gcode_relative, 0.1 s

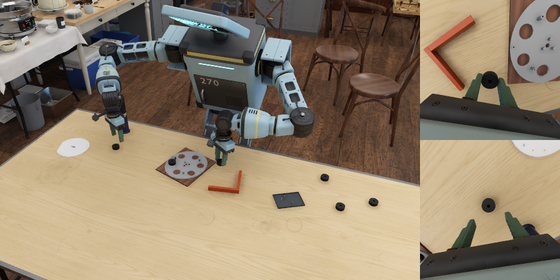R 404 -420 65, -1 0 -100, -46 -89 0, 65. L 400 114 65, 5 -5 -100, -53 -85 2, 35. Base. Camera 1605 540 1090, -76 -30 -58, -37 93 0

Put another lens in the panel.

T1 G91 G1 X-0.4 Y-0.3 Z-0.9 A0.0 B0.0 C0.2 S66.1
T2 G91 G1 X9.6 Y-19.8 Z0.2 A0.0 B-0.2 C-1.6 S20.1
